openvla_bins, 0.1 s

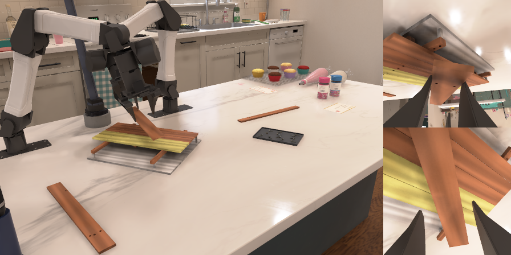R -149 -40 1007, 30 90 31, 88 -38 28, 57. L -211 -70 1159, 43 88 -22, 89 -36 27, 34. Camera 1209, -3 -93 -37

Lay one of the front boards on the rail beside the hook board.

129 131 129 128 128 128 195 128 128 128 128 128 128 106
